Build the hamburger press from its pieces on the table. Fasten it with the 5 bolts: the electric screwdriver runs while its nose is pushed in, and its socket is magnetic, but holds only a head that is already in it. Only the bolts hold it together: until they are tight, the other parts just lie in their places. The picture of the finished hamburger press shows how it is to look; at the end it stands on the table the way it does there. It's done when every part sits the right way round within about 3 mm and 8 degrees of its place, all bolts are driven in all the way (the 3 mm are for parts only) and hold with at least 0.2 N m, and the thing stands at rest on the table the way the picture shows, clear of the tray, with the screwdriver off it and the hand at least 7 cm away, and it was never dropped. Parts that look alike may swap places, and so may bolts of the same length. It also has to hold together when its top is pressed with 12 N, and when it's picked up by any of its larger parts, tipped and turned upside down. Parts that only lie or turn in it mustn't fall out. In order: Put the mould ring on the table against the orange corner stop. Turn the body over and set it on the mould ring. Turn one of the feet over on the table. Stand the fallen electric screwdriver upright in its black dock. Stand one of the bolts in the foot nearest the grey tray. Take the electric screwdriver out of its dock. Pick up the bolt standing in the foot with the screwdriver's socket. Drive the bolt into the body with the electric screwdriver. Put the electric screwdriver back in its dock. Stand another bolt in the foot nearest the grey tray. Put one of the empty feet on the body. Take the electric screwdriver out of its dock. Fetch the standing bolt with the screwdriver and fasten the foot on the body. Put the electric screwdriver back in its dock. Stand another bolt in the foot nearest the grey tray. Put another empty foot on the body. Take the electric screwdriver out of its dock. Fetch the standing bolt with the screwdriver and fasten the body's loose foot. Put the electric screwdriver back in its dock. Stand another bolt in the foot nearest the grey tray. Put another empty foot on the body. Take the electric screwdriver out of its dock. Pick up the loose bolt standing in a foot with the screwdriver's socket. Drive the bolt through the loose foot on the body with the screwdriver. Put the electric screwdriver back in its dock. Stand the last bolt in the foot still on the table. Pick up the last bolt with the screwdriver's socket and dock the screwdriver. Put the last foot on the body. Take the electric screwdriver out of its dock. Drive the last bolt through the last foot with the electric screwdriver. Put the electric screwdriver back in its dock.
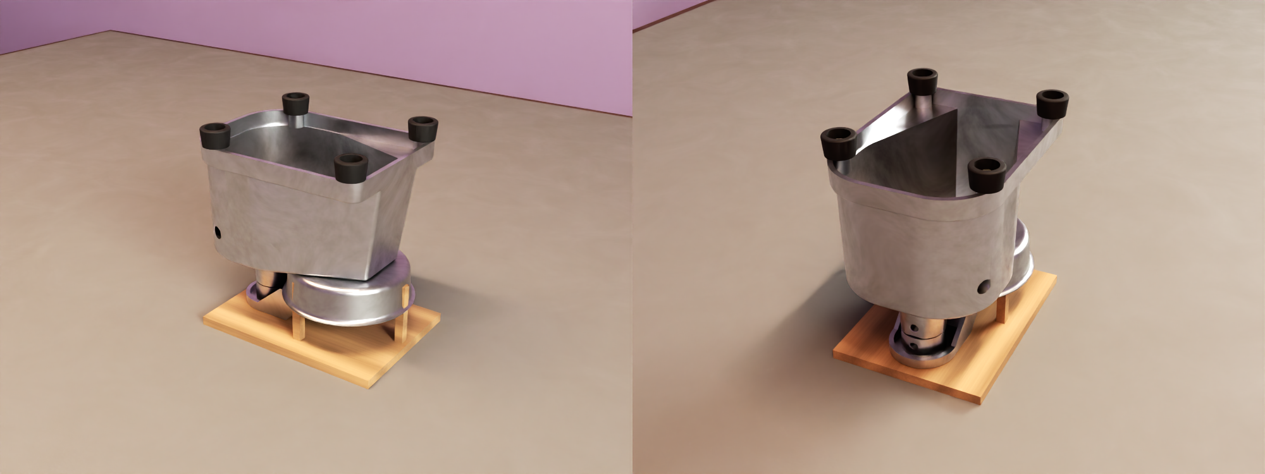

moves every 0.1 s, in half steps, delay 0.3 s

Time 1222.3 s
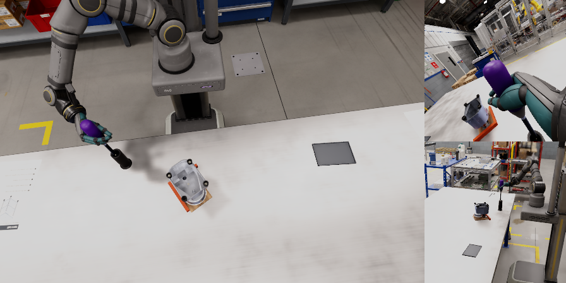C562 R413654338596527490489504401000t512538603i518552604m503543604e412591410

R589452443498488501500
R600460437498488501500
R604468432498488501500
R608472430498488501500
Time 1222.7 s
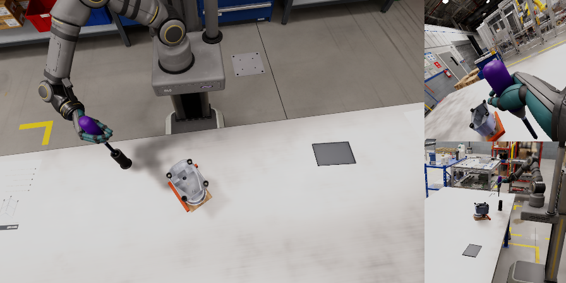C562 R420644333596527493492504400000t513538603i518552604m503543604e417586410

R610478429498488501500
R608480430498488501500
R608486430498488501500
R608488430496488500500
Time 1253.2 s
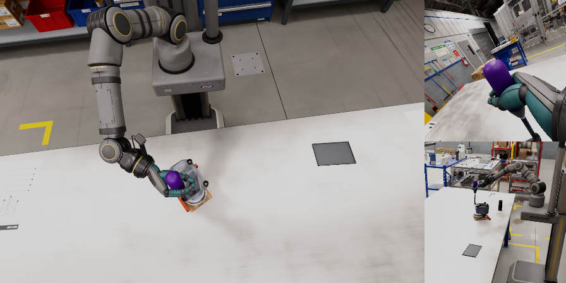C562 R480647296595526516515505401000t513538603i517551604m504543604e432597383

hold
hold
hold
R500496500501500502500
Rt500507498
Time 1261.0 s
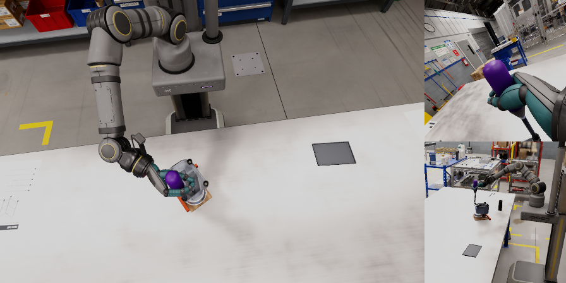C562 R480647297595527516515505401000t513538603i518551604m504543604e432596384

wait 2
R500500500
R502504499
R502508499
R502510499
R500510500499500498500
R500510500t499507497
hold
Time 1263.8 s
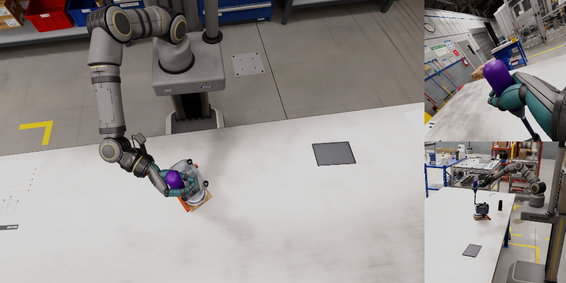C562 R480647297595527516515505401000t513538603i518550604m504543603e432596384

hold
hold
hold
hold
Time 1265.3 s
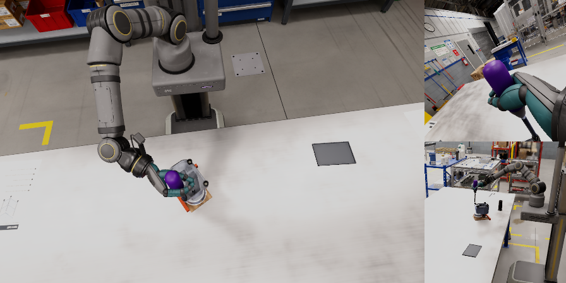C562 R480646296595526516515506401000t513538603i518550604m504543603e432596384

R500502500
R500502500
R498502501
R500498500
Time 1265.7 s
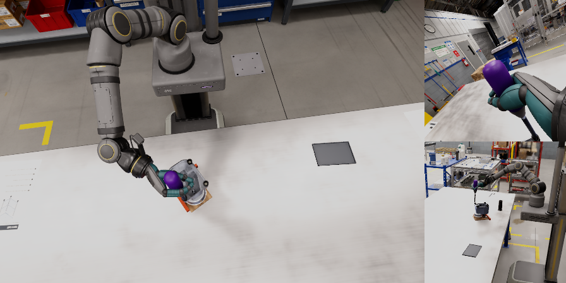C562 R480647296595526516515505401000t513538603i518550604m504543603e432597384

hold
R500498500
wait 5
R498500501t500506498
R498504501
R498508501
R500510500
R500510500
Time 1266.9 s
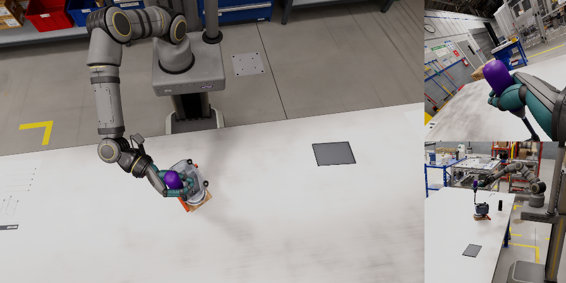C562 R480647296595526516515505401000t513538603i518550604m504543603e432597384

R500508500499500498500
R500506500
hold
R500502500502500499500
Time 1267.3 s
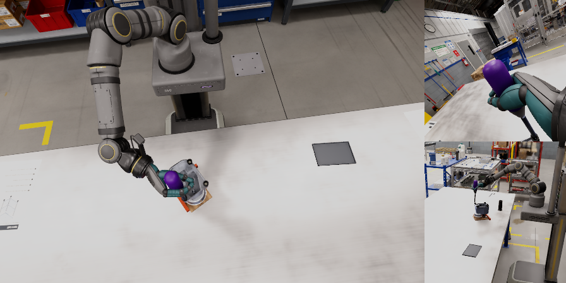C562 R480648297595527516515505401000t513538603i518550604m504543603e431597383

R502496499
hold
R502496499
hold
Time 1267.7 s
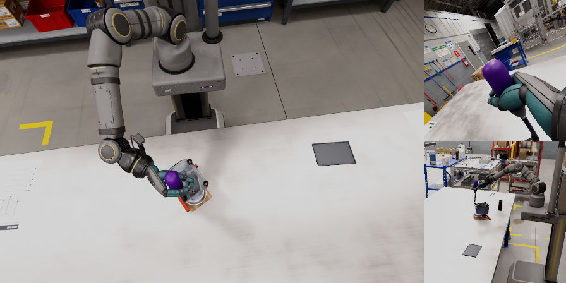C562 R480648297595526516515504401000t513538603i518550604m504543603e431597383

hold
hold
hold
hold
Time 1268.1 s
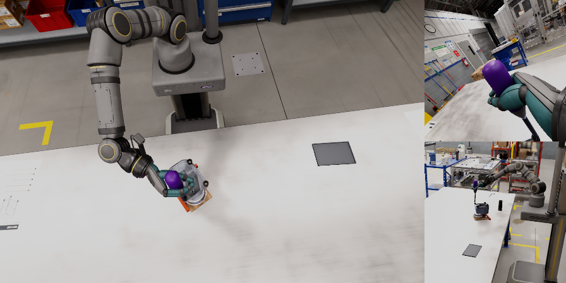C562 R480647297595526516515505401000t513538603i518550604m504543603e432597383

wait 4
R500498500501500502500
R500494500
R500492500
hold
hold
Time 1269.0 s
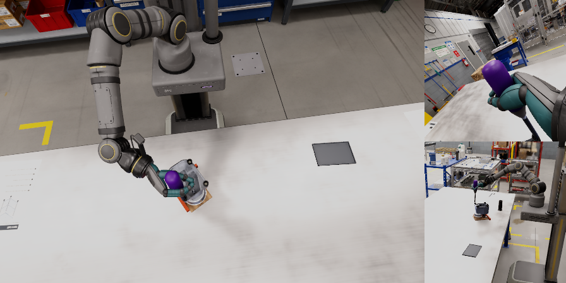C562 R480647297595526516515505401000t513538603i518550604m504543603e432597383

hold
hold
hold
hold
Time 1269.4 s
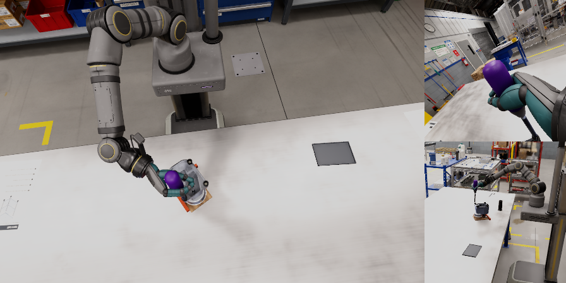C562 R480646297595526516515505401000t513538603i518550604m504543603e432596384

hold
hold
hold
hold
R500498500
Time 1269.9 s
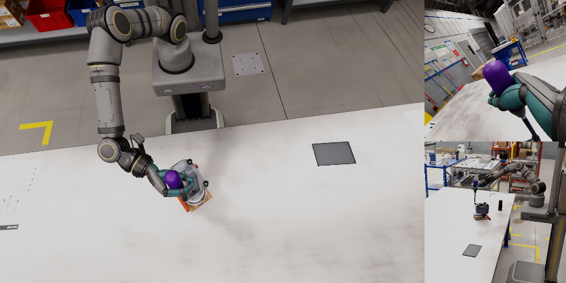C562 R480646296595526516515505401000t513538603i518550604m504543603e432596384

R502498499
hold
R502498499
hold
R500500500
hold
R500502500t501507498
hold
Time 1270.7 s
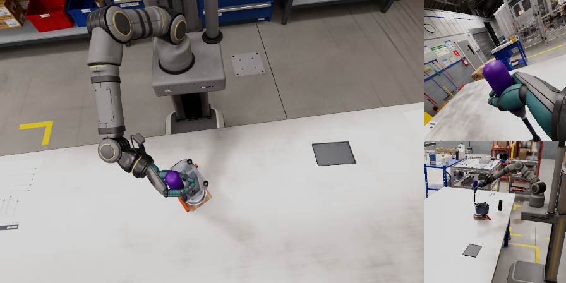C562 R480646296595526516515505401000t513538603i518550604m504543603e432596384

R498502501
R498502501
Rt500507498
hold
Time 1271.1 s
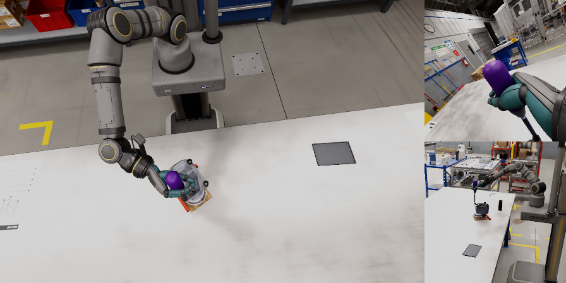C562 R480647296595526516515505401000t513538603i518550604m504543603e432597383

R500498500
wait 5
R500500500
R500504500
R500508500
R500512500499500498500
R500514500
hold
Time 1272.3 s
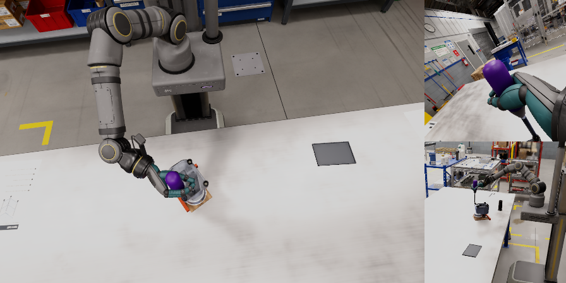C562 R480647296595526516515505401000t513538604i518550604m504543603e432597383

hold
hold
hold
R500502500
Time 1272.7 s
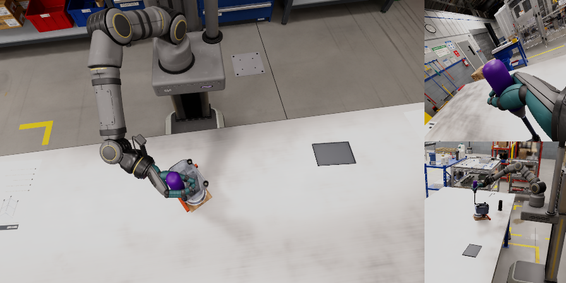C562 R480648296595526516515504401000t514538604i518551604m504543603e432598383

R500498500502500499500
R500496500
hold
R498502501502500499500
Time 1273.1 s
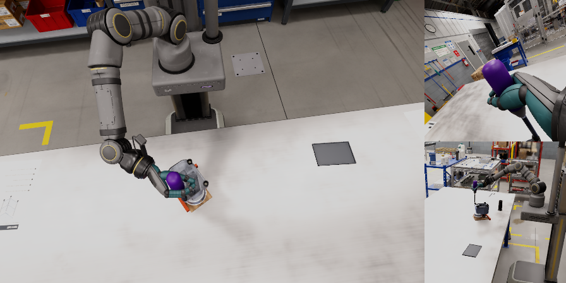C562 R480648296595527516515504401000t514538604i518551604m504543603e432598383

R498502501
hold
hold
hold
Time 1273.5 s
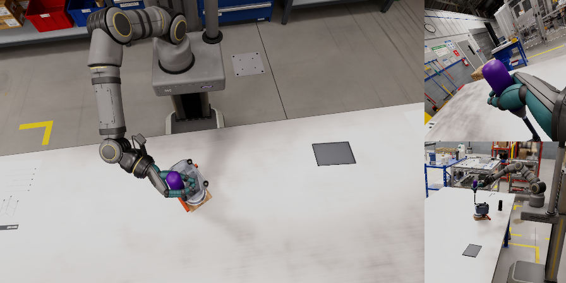C562 R480647296595527516515505401000t513538604i518551604m504543603e432597383

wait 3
Ri500497499
R500500500
R500496500t499507497
R500494500i500497500
hold
R499496498500500500500
Rt500506498
hold
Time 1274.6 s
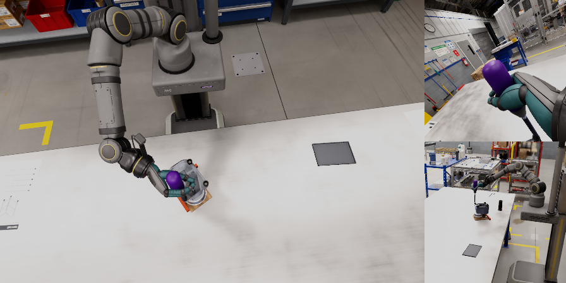C562 R480647296595526516515505401000t513539603i518551603m504543603e432597383

hold
hold
hold
hold
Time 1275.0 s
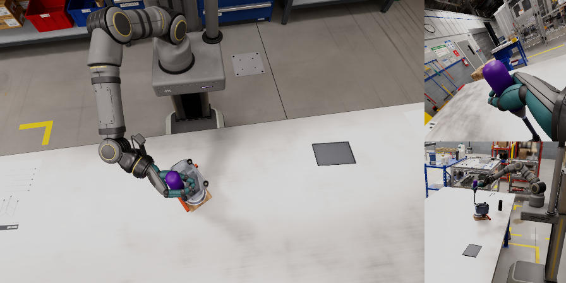C562 R480647296595526516515505401000t513539603i518551604m504543603e432597383

hold
R499498503
R498498505500500500500
R495496507502500499500
R495496507
hold
R499500503
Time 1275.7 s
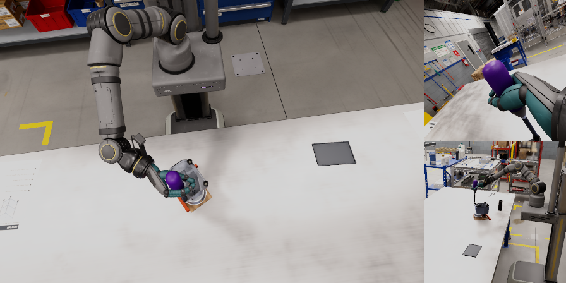C562 R480647296595526516515505401000t513539603i518551604m504543603e432597383

hold
R500502500
R500502500
hold
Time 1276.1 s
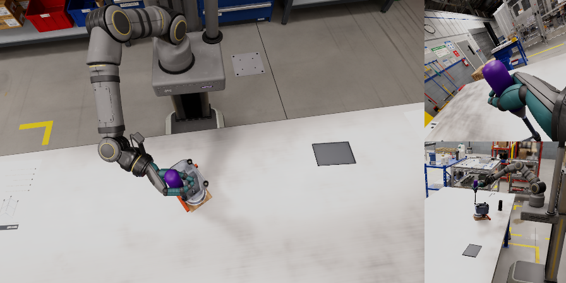C562 R480647297595525516515506401000t513539603i518551604m504543603e431596384

R500498500
hold
hold
hold
hold
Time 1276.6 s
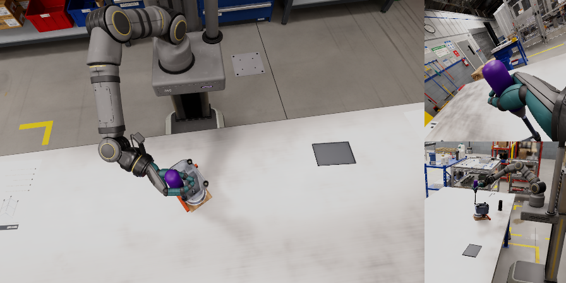C562 R480647297595525516515506401000t513539603i518551604m504543603e431596384

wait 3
R498504501i500496499m500499500
R498508501499500498500
R498512501
R500512500t500506498m500498499
R500510500i499497499
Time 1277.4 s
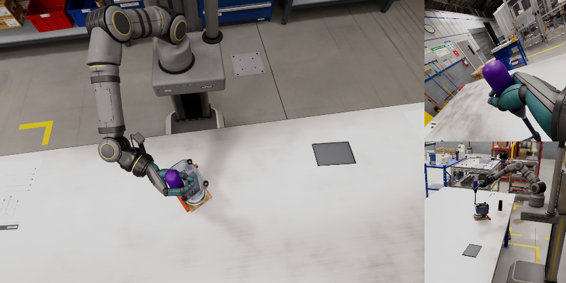C562 R480647297595525516515506401000t513539603i518551604m504543604e431596384

hold
hold
hold
R499500498
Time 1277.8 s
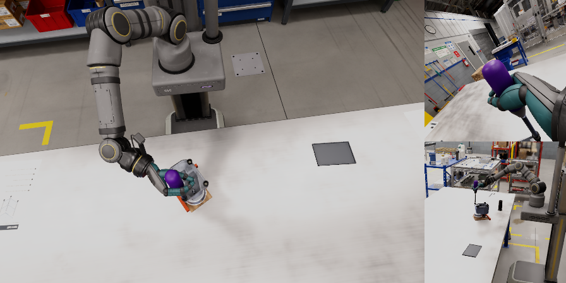C562 R480648297595525516515505401000t513539603i518550604m504543604e431597384

R499496498
hold
hold
R500500500
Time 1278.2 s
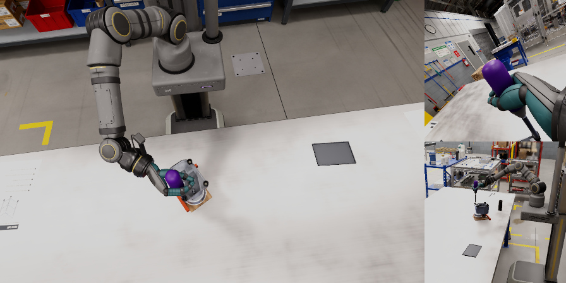C562 R480648297595525516515505401000t514539603i518550604m504543604e431597384

R500500500500500500500
hold
R500502500
hold
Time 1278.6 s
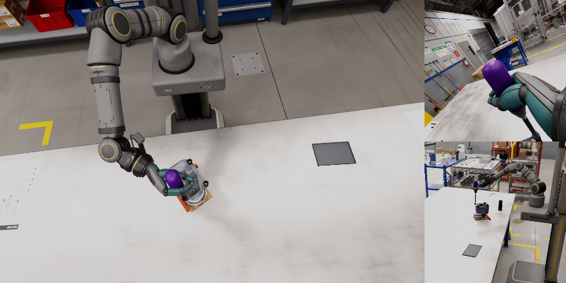C562 R480647297595525516515505401000t513539603i517550604m504543604e431597384

hold
hold
hold
hold
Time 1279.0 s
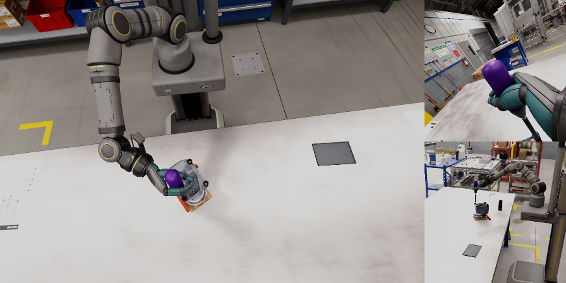C562 R480647297595525516515505401000t514539603i517550604m504543604e431597384

R500498500
R500494500
Rt499506498
hold
R500494500500500500500
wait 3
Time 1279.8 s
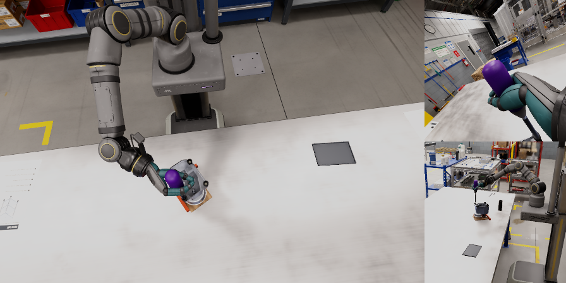C562 R480647297595525516515506401000t513539603i517550603m504543604e431596384

hold
hold
hold
hold
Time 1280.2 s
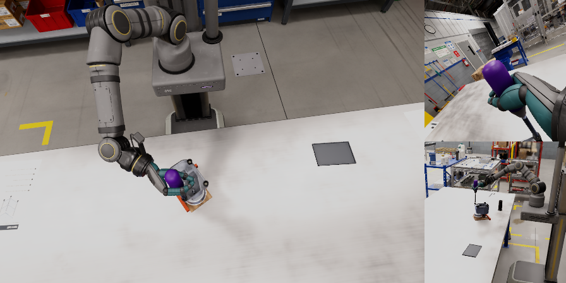C562 R480646297595525516515506401000t513539603i517550603m504543604e431596384

R498498496
R496498493500500500500
R495498491
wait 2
R498500501
R498502501
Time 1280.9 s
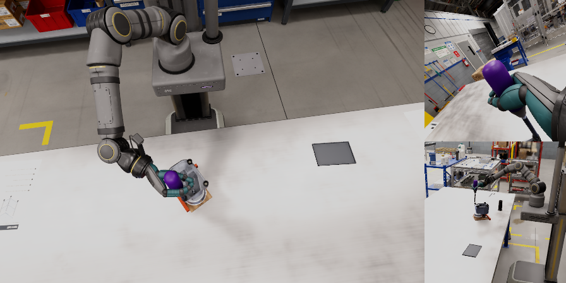C562 R480646296596525516515506401000t513539603i517550603m504543604e431597383

hold
R500502500
R500502500
hold
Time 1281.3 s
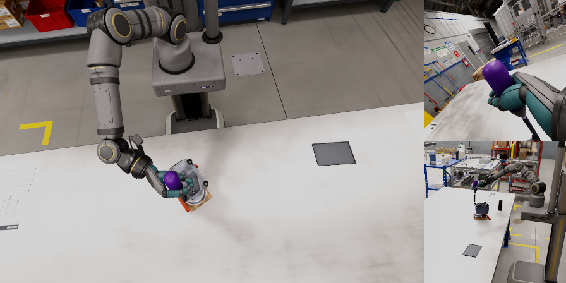C562 R479647296596525516515506401000t513538603i517550603m504543604e431597383

R500498500
hold
hold
R500500500
hold
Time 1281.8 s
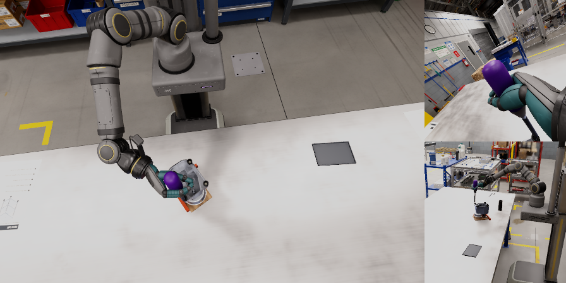C562 R479647296595525516515506401000t513538603i517550603m504543604e431597383

hold
hold
R500502500
R500506500
R500510500499500498500
R500512500
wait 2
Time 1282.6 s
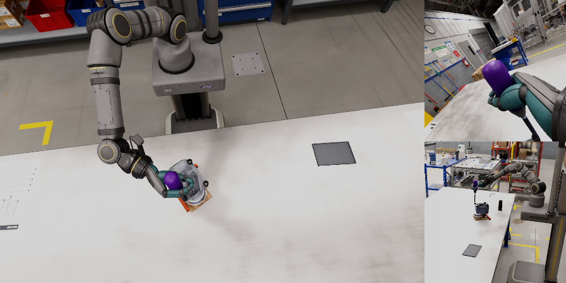C562 R480647296595525516515505401000t513538603i517550603m504543604e431597383

hold
hold
R499502498
R500498500502500499500
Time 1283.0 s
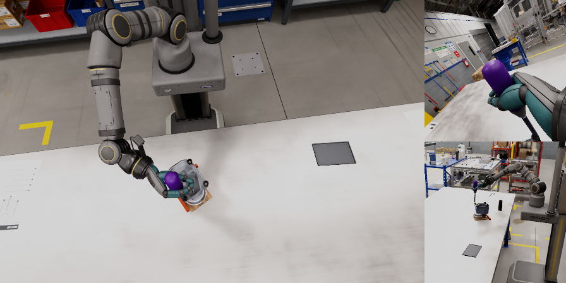C562 R480648296596525516515505401000t513538603i517550603m504543604e431598383

R500496500
hold
hold
hold
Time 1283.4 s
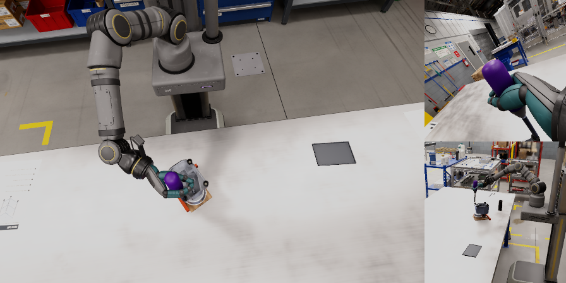C562 R480648296595525516515505401000t513538603i517550603m504543604e431598383

hold
hold
hold
hold
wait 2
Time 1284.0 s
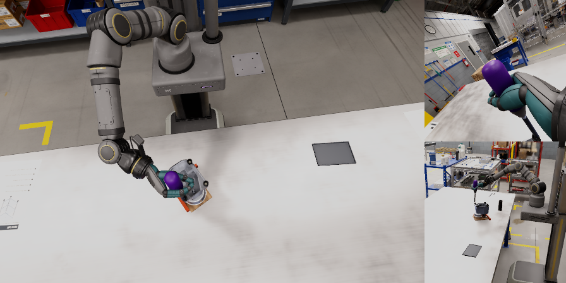C562 R480647296596525516515505401000t513538603i517550603m504543604e431598383

hold
R499500498
R499496498
R499494498
R500494500
hold
R498496501500500500500
hold
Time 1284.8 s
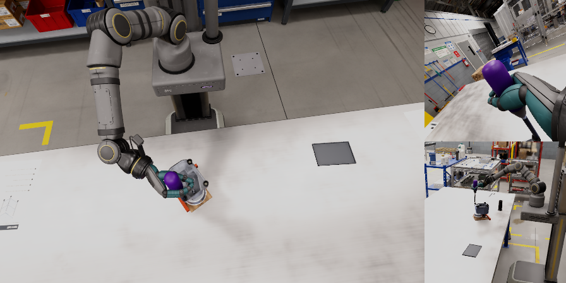C562 R480647296596525516515506401000t513538603i517550603m504543604e431597383

hold
Rm500498499
hold
hold
hold
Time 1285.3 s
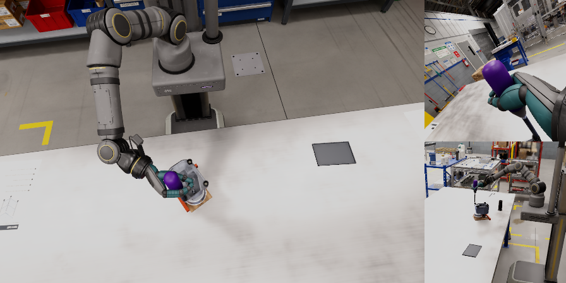C562 R479647296596524516515506401000t513539603i517550603m504543603e431597383

R501498502
R504498503
R507498505
R507498505
hold
R503498501
R500500500
hold
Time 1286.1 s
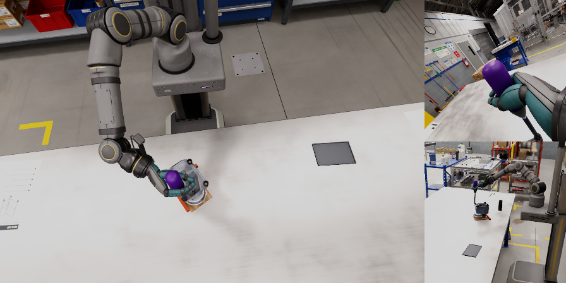C562 R481647297596524516515506401000t513539603i517550603m504543603e431597383

R499502498
R500500500
R503500501
R498498501
hold
R497498499
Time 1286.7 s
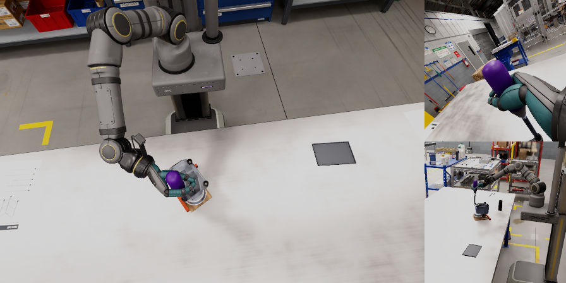C562 R481647297596524516515506401000t513539603i517550603m504542603e432597383

hold
hold
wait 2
R500500500
R500506500
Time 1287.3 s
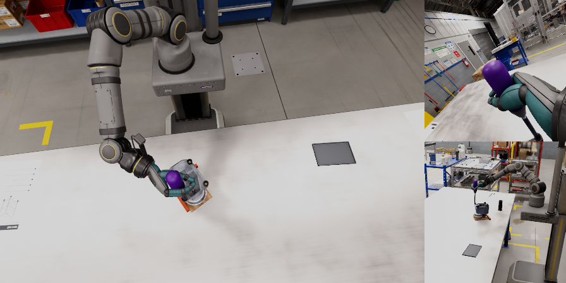C562 R481647297596524516515506401000t513539603i517550603m504542603e432597383

R500510500499500498500
R500512500
hold
R499508498
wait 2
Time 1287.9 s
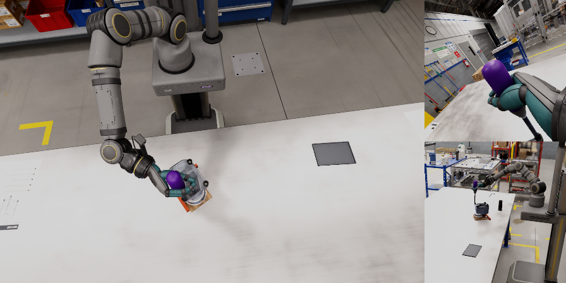C562 R481648297596524516515505401000t513538603i517550603m504542603e431598383

R498502501
R498494501
R498492501500500500500
R500492500
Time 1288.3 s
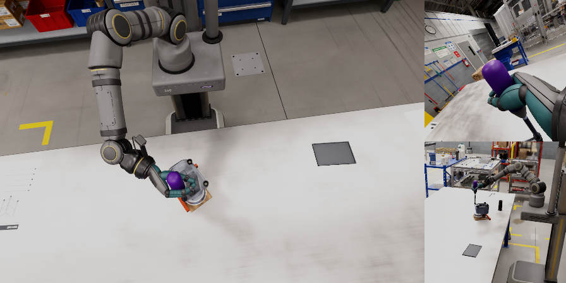C562 R481648296596524516515505401000t513538603i517550603m504542603e431598383

hold
hold
hold
hold
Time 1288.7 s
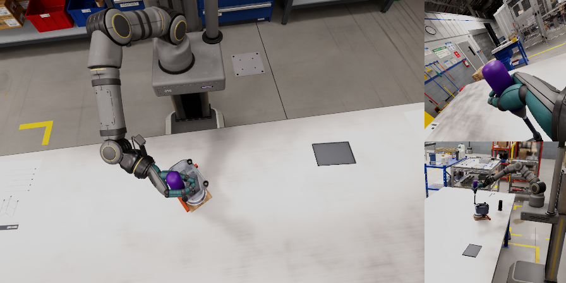C562 R481648297596524516515505401000t513538603i517550603m504542603e431598383

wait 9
R500498500
R503498501
hold
hold
hold
R500498500
